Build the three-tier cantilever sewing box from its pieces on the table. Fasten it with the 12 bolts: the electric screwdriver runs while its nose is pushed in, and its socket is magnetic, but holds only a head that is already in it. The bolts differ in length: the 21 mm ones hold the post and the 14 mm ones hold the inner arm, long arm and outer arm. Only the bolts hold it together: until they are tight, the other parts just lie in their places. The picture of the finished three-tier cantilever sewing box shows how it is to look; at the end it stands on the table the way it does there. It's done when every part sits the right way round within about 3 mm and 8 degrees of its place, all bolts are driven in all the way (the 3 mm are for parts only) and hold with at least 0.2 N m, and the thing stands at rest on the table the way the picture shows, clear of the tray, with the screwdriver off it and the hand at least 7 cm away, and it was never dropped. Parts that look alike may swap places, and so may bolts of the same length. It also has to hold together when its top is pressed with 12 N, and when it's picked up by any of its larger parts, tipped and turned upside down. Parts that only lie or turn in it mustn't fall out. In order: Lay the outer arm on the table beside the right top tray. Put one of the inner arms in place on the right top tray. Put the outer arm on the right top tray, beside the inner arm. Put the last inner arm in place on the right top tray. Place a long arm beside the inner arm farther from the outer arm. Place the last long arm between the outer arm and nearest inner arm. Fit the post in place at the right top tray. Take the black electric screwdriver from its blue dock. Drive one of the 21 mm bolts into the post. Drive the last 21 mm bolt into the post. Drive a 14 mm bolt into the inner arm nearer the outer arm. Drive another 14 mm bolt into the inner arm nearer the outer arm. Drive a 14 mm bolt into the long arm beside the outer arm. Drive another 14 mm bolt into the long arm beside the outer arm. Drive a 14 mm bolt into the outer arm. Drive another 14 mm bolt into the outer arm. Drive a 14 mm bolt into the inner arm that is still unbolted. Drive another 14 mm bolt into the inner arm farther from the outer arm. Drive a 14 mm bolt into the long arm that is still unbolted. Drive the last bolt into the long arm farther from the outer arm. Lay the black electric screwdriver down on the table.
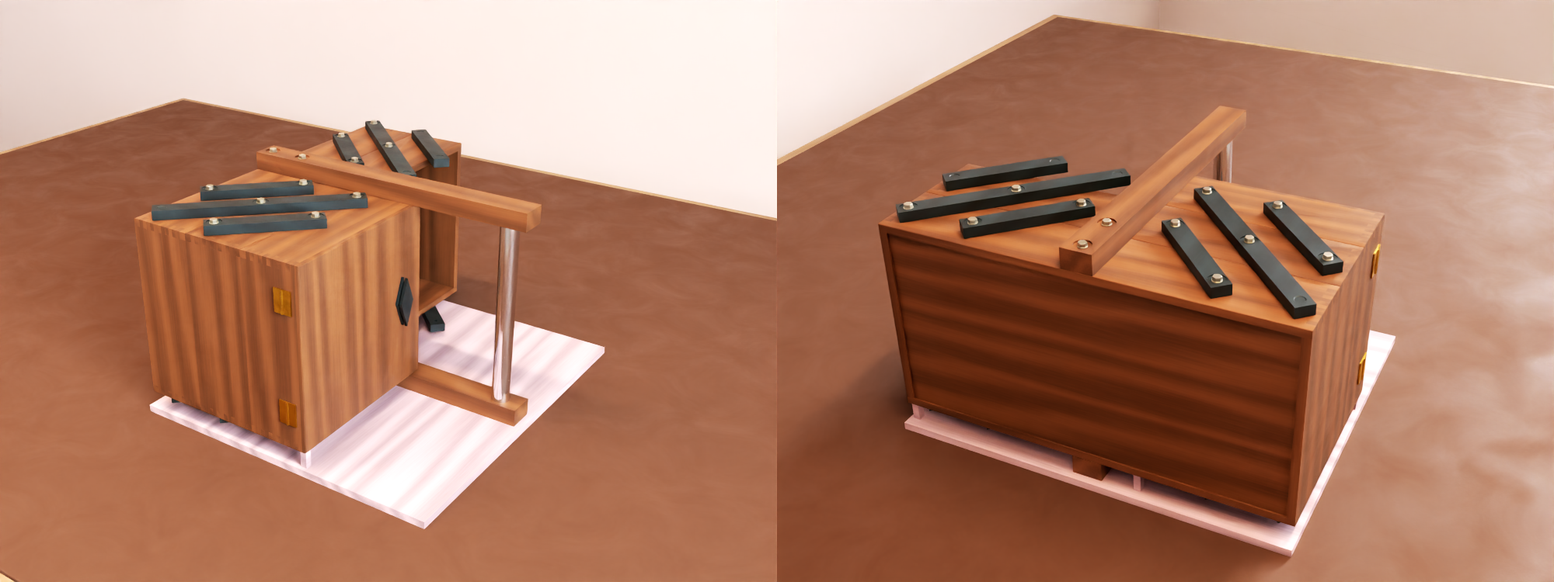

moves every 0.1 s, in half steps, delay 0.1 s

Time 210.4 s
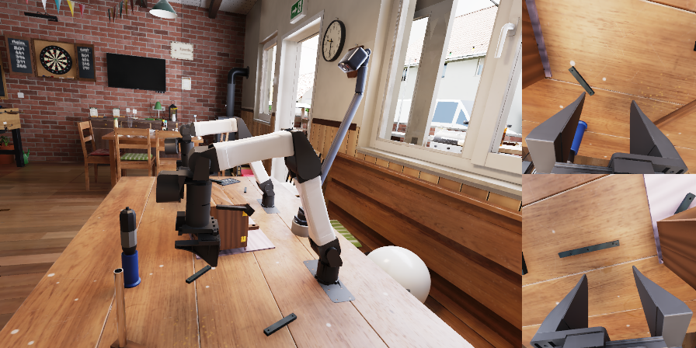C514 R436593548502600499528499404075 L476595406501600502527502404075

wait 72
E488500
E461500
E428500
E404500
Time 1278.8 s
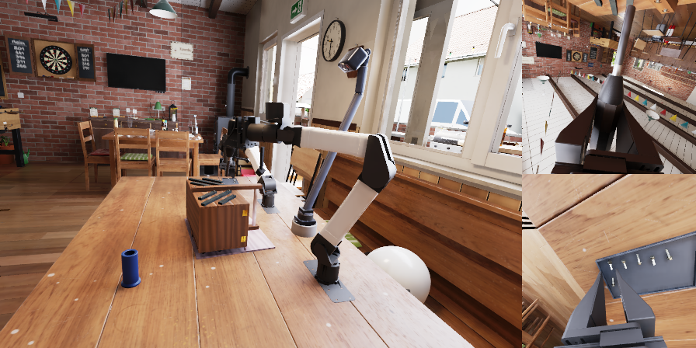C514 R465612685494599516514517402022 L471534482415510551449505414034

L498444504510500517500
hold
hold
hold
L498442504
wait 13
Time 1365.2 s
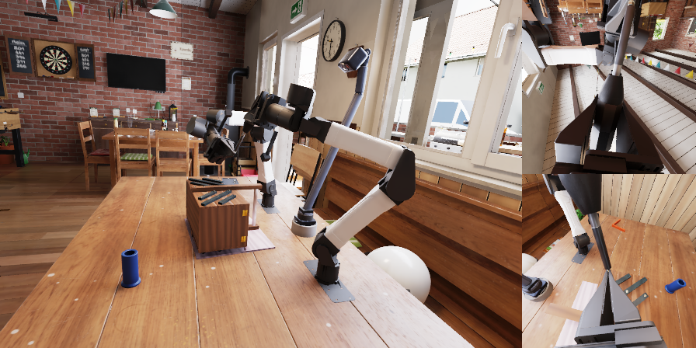C514 R482537476547540421430463439001 L486511474437485576426480436034

R513456511484494500500
R511462509488496497500
R516462506490496497500
R522460504488494495500
R528452505484490494500
R531448507480488496500
R531446509
R529448507482488494500
R526454505489492493500
R520458502490496495500
R516460506488496497500
R511460507488496501500
hold
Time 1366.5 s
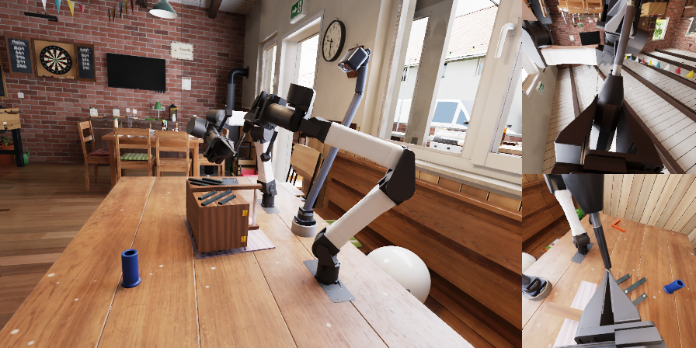C514 R482537476547540422430463439001 L486510474437485576426480435034

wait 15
R510466505490498499500 L495480493503496508500
R504472504494500497500 L499470494503496512500
R506468505490498497500
R511460507484494498500 L499472494
R516460506 L497476494503496510500
R518462502490496495500 L495480493501496508500
R520462502 L495484493
R520460502491496493500 L492488495501496506500
R524454504486492495500
R529448507480488496500 L492490495
R531448507478486496500
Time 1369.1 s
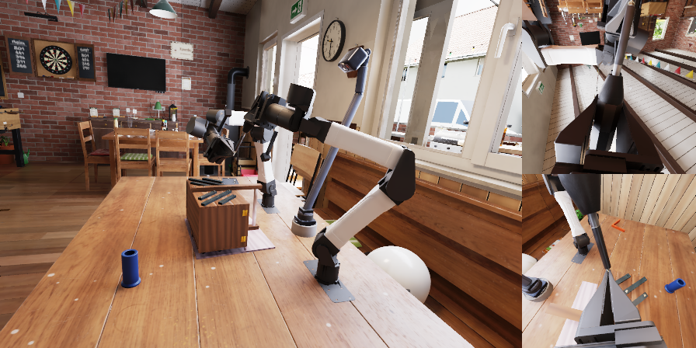C514 R483537476547540422430464439001 L486511474437485576426480435034

hold
R530452505482490494500
R524458502489494493500
R524460500491496493500
R524460500491496491500
R528454503487492493500
R534448505480486496500
R535446508478484498500
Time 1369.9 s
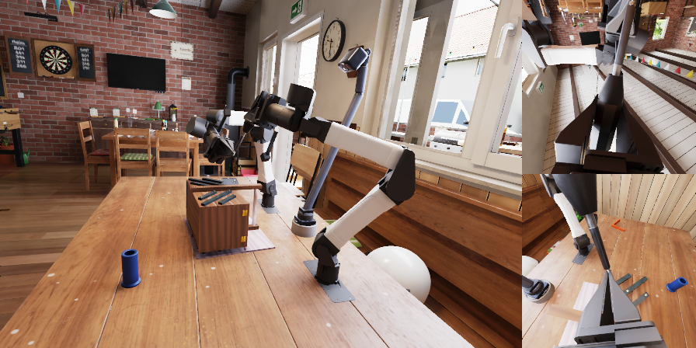C514 R483537475547540422428467439001 L486510474437485576426480435034

hold
R534452505482488496500
R528458501488492495500
R522460502490494495500
R516460504490496495500
R517454508484494496500
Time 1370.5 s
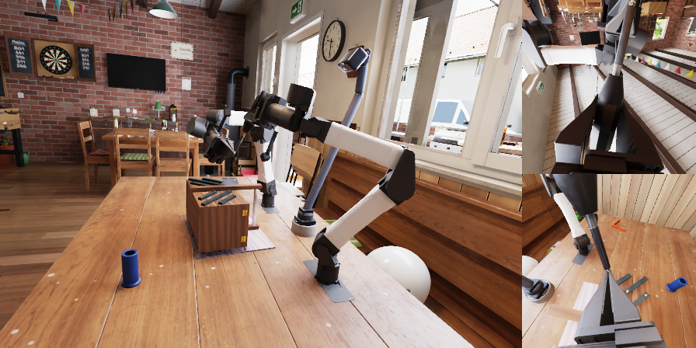C514 R483537475547540422428466439001 L486510474437485576426480435034

R521448510478490500500
R523446512476488500500
R523448512476488502500
R519452512480490502500
R513460509484494500500
R516462506486494499500
R522462504
R524462502488492499500
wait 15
R524458504486492499500 L490496495500496502500
R529444509480490496500 L484514494498494496500
R537428514472486495500 L478536496495494489500
R548410519466482495500 L470558495494492481500
R558396522461476492500 L464580496491492473500
R568382527457472492500 L462596496489492467500
R573374529453470489500 L462606494487492465500
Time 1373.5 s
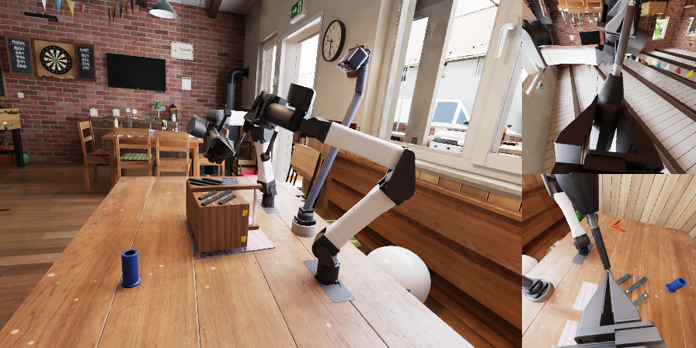C514 R483537475547540421429465439001 L486512474437487577426480436034

R573372529 L465604492
hold
hold
R565382529457472490500 L469588489491490469500
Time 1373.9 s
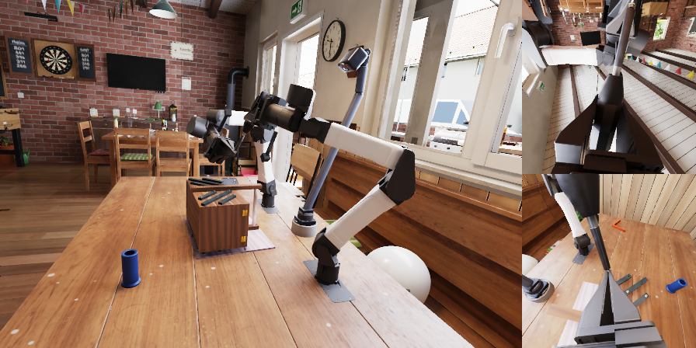C514 R483536475548539421429465439001 L486512475438487577425480436034

R544416520470482495500 L481542486495492485500
R521452512484490498500 L496494483502492502500
R507478507494498501500 L508462485505494515500
R498496504500502504500 L513442487508496523500
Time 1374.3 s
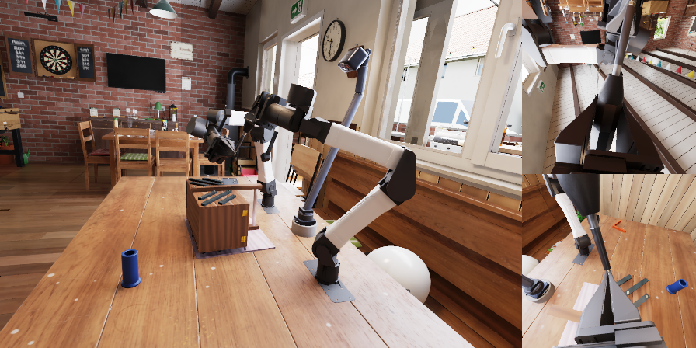C514 R483537476548540422429465439001 L487510474438484577426480436034

R492504501503504506500 L509440487508496525500
R490510501505506507500 L510436485507494527500
R490512499507506509500 L508436485
R490512499 L508436485
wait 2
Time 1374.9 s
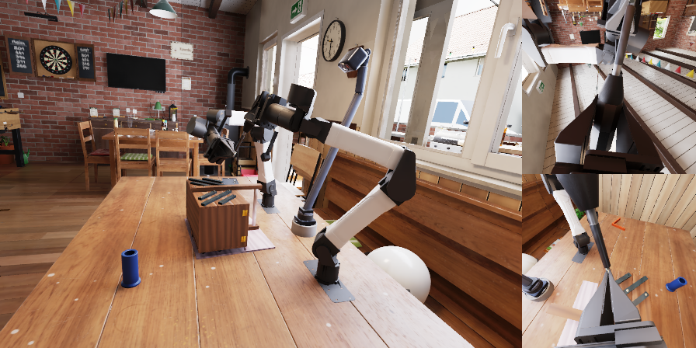C514 R482538476546543422429465439001 L487510473437484576427480435034

R496502500
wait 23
R494514501498500502500
R486532503496496502500
R469560511495498510500
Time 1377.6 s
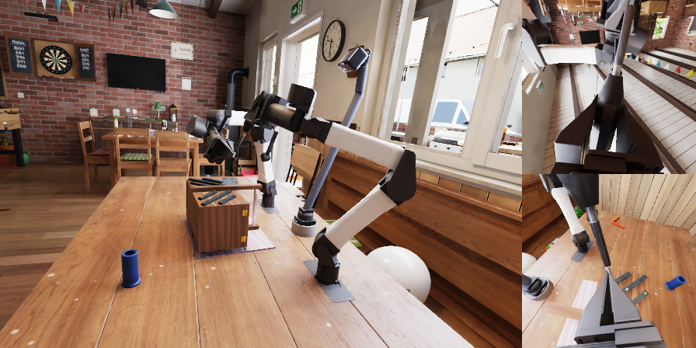C514 R482538476546543422429465439001 L487510473437484576427480435034

R447588525500500520500
R423602545503504530500
R407606565508508539500
R397604582512510545500
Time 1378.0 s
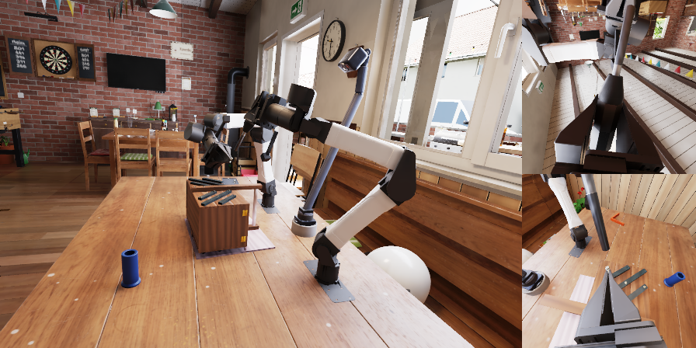C514 R476547479542545422430461440001 L487510473437484576427480435034

R398600596513508550500
R403596605517506550500
R411596610521502548500
R420596615524500545500
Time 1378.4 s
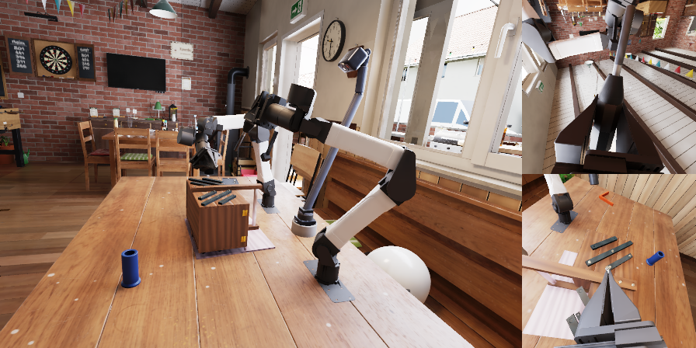C514 R461556492525555420436448444001 L487510473437484576427480435034

R430596622526498543500
R437594628528494541500
R444594633530492539500
R450592638533488535500
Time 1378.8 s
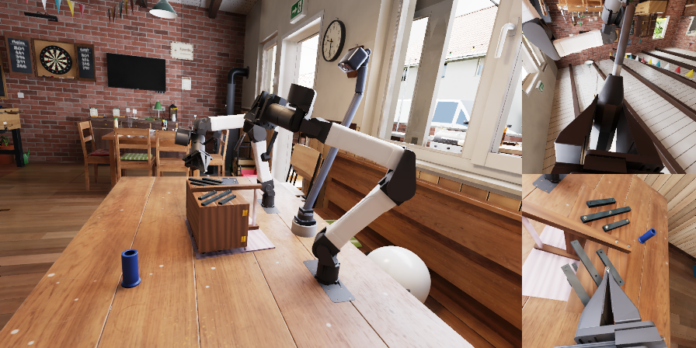C514 R449565508510565425445440441001 L487510473437484576427480435034

R456592642533486533500
R459586645533484531500
R463576649535482534500
R469570650535478532500
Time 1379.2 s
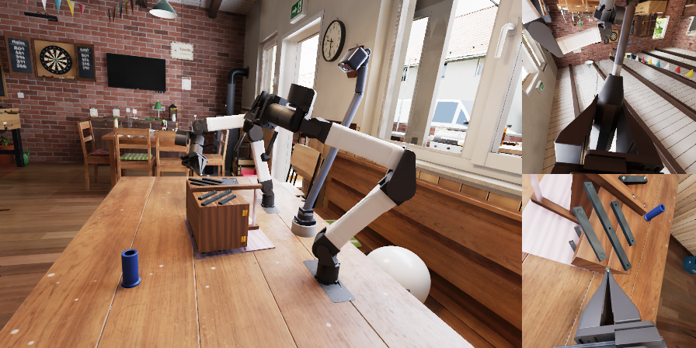C514 R441574526498574433457439434001 L487510473437484576427480435034

R475568652535476530500
R480568655536474526500
R486566657536472524500
R492564660536472520500
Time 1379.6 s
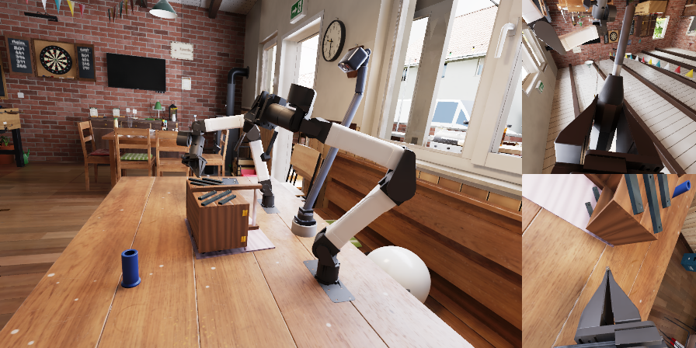C514 R436582546491582444469444423001 L487510473437484576427480435034

R496560662536470520500
R502556663537468516500
R504554663535466516500
R502550663537466514500
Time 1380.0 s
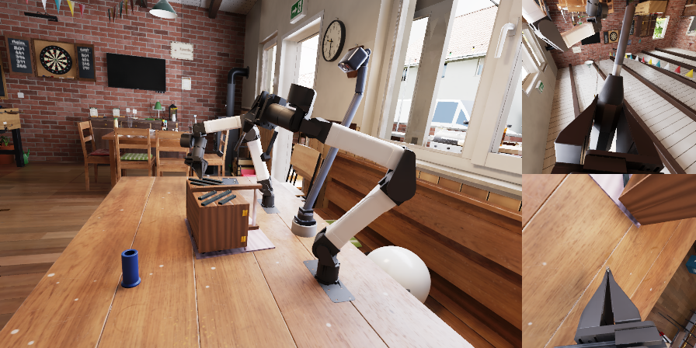C514 R436589567488588455480453414001 L487510473437484576427480435034

R499546667537464516500
R501544669537464514500
R505542669537464512500
R513540670535464510500
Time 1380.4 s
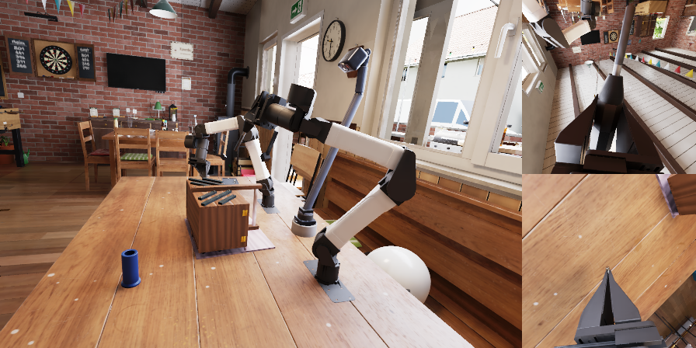C514 R436595588486593466492465407001 L487510473437484576427480435034

R519540669536464506500
R525538667534464503500
R527536668534464503500
R532536666534464501500
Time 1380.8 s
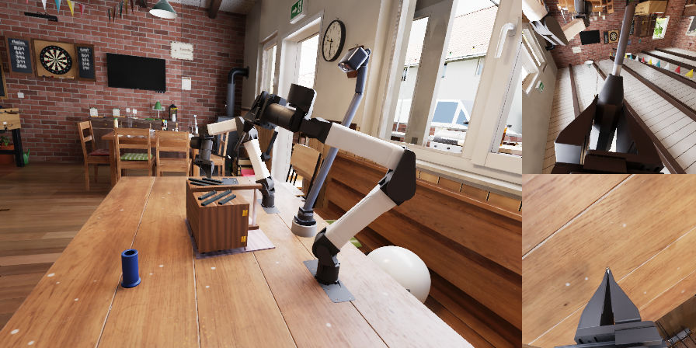C514 R440600610488597477504478403001 L487510473437484576427480435034

R533534668534464499500
R537534669534464497500
R541534669533464495500
R548534666531466495500
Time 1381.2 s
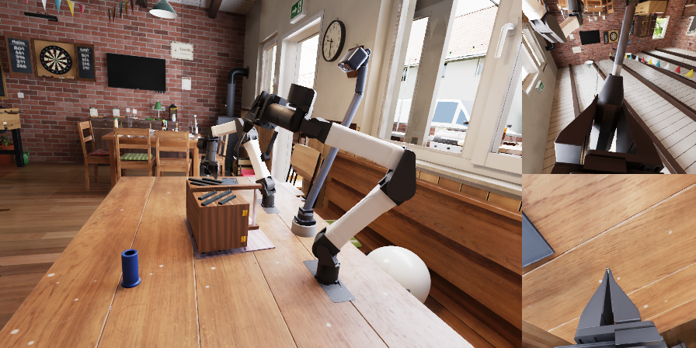C514 R446604630490599488515490402001 L487510473437484576427480435034

R554534662531468493500
R558542644527472493500
R560554621521478490500
R549562589513484491500
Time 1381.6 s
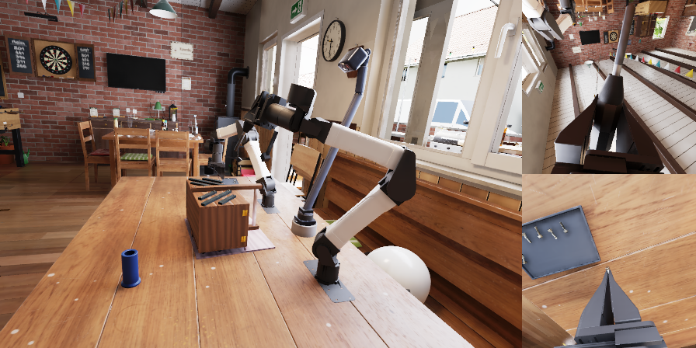C514 R454608650494600498524500403001 L487510473437484576427480435034

R537568556
R523568526503492492500
R515564508499494494500
R510550503499496494500
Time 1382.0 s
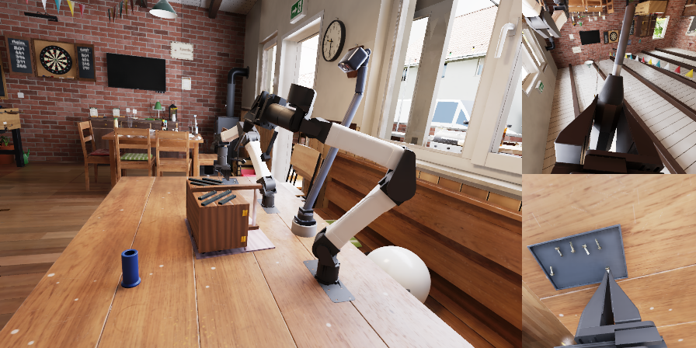C514 R460614658496600502528503404001 L487510473437484576427480435034

hold
hold
hold
hold
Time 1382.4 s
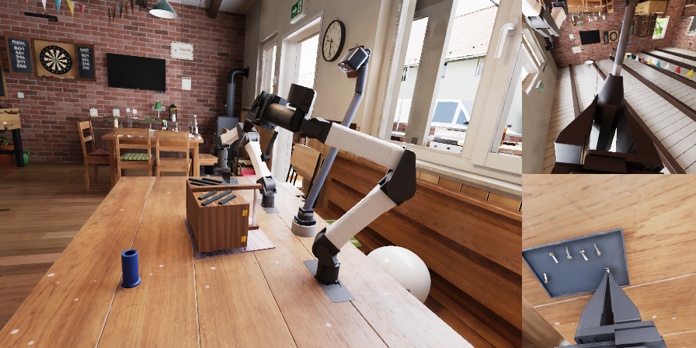C514 R459617658496600503528504404001 L486510473437484576427480435034

hold
hold
hold
hold
hold
hold
L511436489
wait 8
R506524501498498496514
R506524501498498496506
R506524501498498496497
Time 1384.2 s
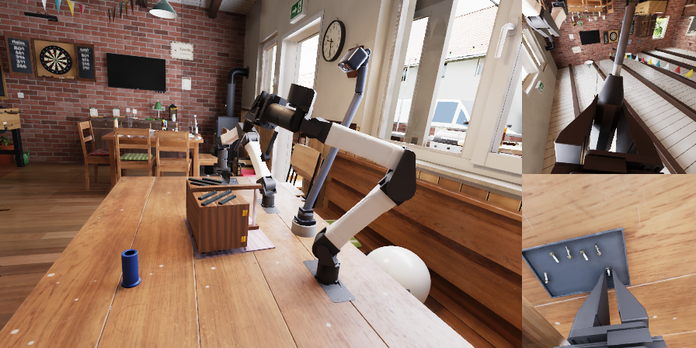C514 R459617658496600503528504404006 L486510473437484576427480435034

hold
R504512498500498498500
R494488497504500502500
R488472499507502507500
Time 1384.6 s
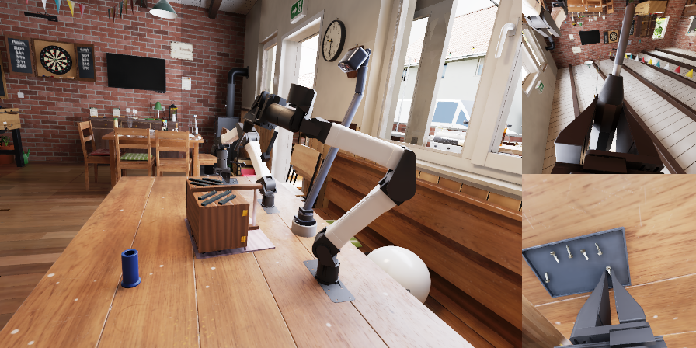C514 R459617658496600503528504404008 L486510473437484576427480435034

R488464501509502509500
R488460503511502509500
R488458503
R488462503511502509513
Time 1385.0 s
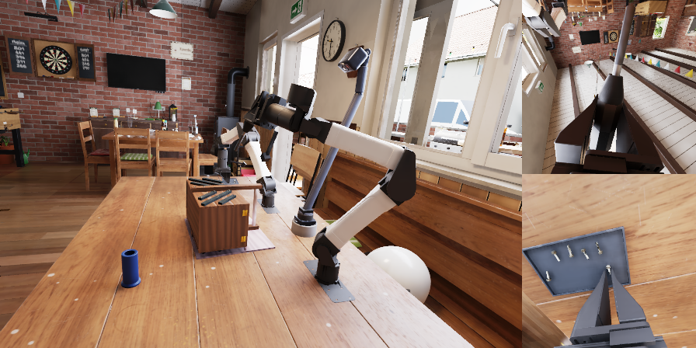C514 R458615658494600505528506404008 L486510473437484576427480435034

hold
hold
hold
hold
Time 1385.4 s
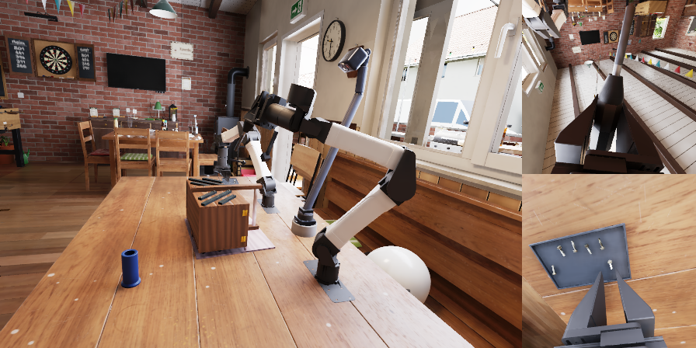C514 R458613659493600506528508404021 L486510473437484576427480435034

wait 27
R496482498506502505497
R496478500506504505500
R498474502506508505500
hold
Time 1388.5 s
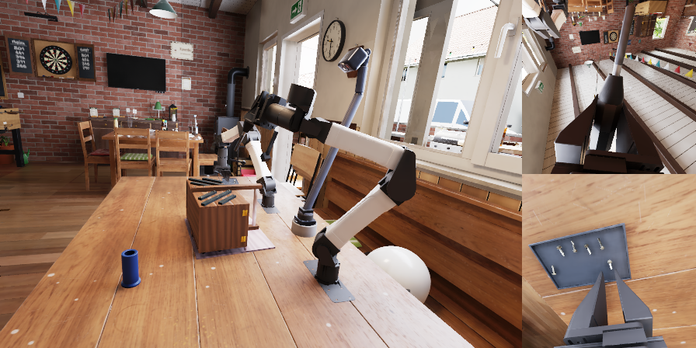C514 R458613658493600506528508404018 L486510473437484576427480435034

R498482502504508504500
R500508496498508500500
R503532492492506495500
R503538492493504493500
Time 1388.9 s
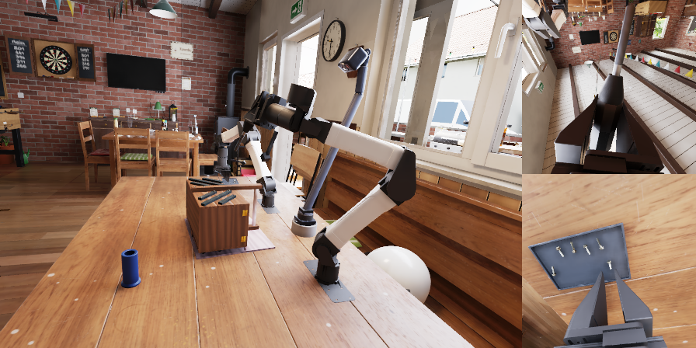C514 R458613658493600506525508404018 L486510473437484576427480435034

R503540492491504493500
R503542492
R503536494492502495500
hold
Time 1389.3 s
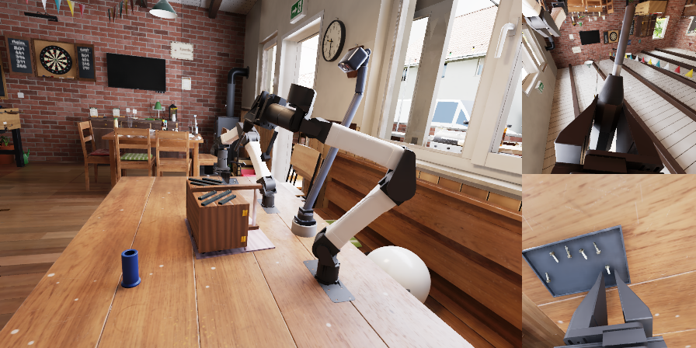C514 R459617658495600503525504403018 L486510473437484576427480435034

R500520496496502498488
hold
hold
hold
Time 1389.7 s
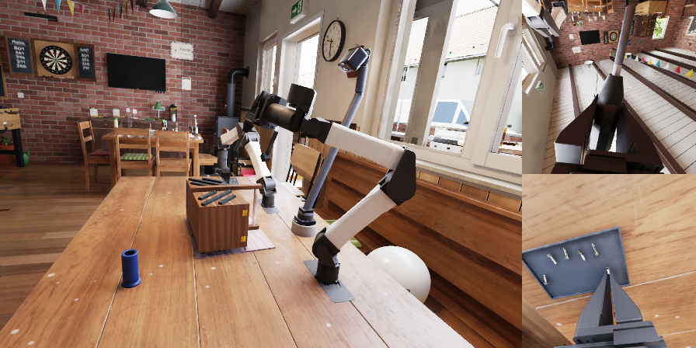C514 R459617657495600503525504403003 L486510473437484576427480435034

R500520498496502498495
hold
hold
hold
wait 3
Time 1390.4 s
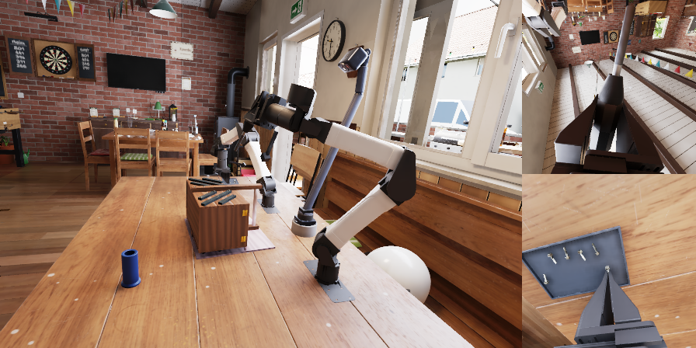C514 R459617657495600503525504403001 L486510473437484576427480435034

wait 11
R498514498 L513434489
R498480498500504500500 L525426490507496529500
R494438495502506504500 L541416490507498531500
R484416474499510508500 L549412493507498533500
R471404449495514512500 L551408493507500533500
R461412408485520511500 L547408491
R455430367477524508500 L537410488
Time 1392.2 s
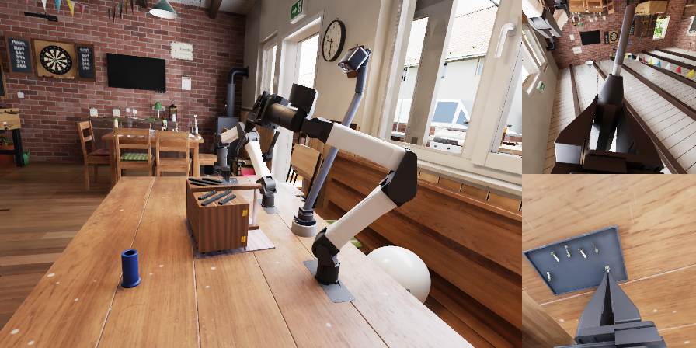C514 R458612655495600502522503402001 L489509474439484577426479436034

R450444340469526507500
R451452330467530505500
R457456325466532503500
R465456324466534501500
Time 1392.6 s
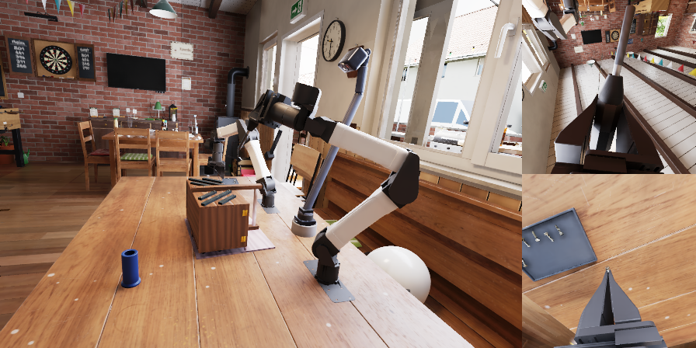C514 R450605637491599492515494401001 L490509474439483577426479437034

R471454328466534499500 L525416488509496531500
R477452331466536497500
R481450333466536497500
R487450332466536495500
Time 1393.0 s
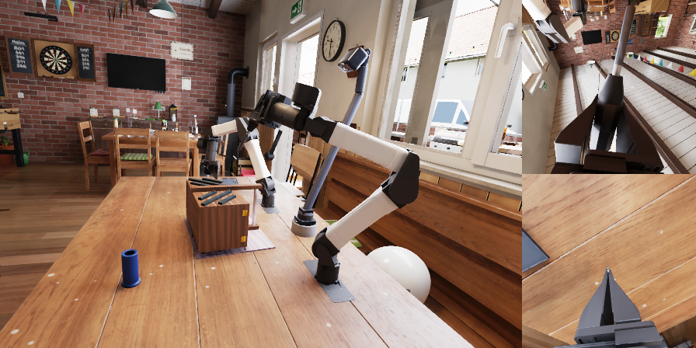C514 R444601616490598480505481402001 L490509474439484577426479437034

R491448332467536493500
R494446335465536490500
R498444337465536488500
R502442337465536486500
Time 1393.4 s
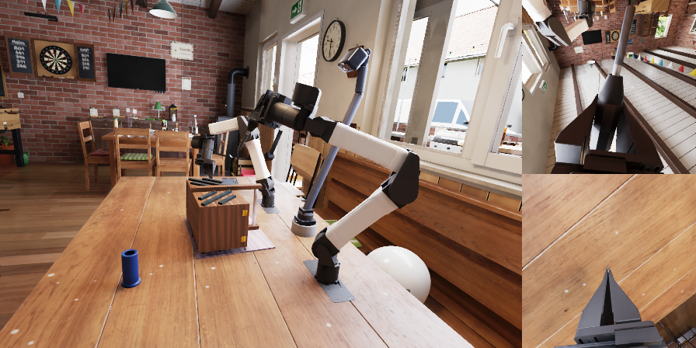C514 R441595594489595469493469405001 L490509474439484577426479437034

R506440336463536484500
R507438334464534482500
R502436335464534482500
R498436341465532484500
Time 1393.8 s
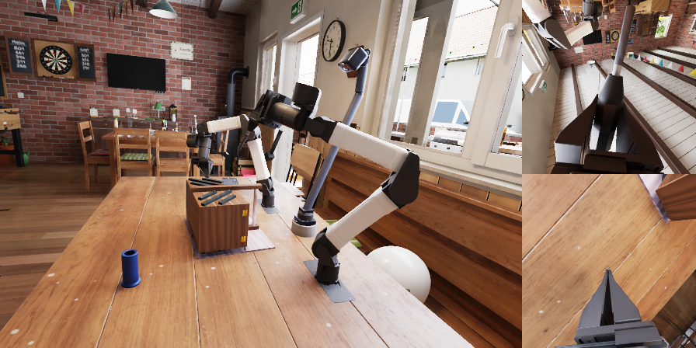C514 R440589574490590458481457412001 L490509474439484577426479437034

R502434343464530482500
R507430346464530480500
R515426347464528478500
R519424349464526476500
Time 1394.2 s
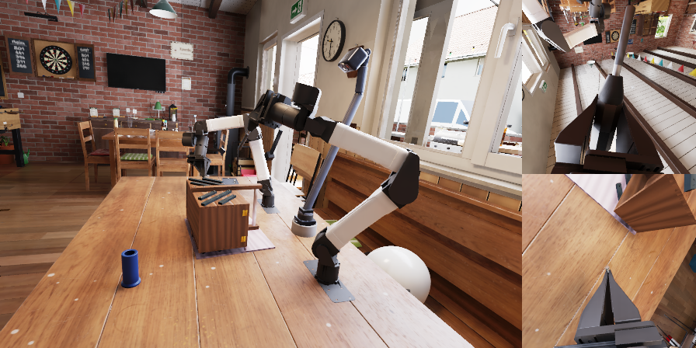C514 R440582553492585447469448420001 L490509474439484577426479437034

R523424352462524474500
R527422354463520472500
R528416356463518472500
R532406359463514472500
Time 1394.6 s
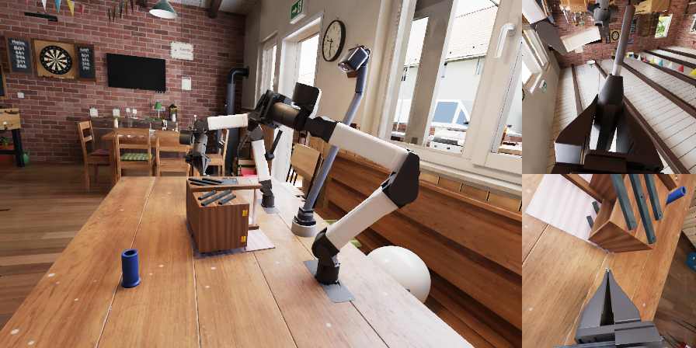C514 R443574533497578437458442430001 L490509474439484577426479437034

R540402359463512472500
R548398364463508470500
R556398367465506468500
R563400370465502464500
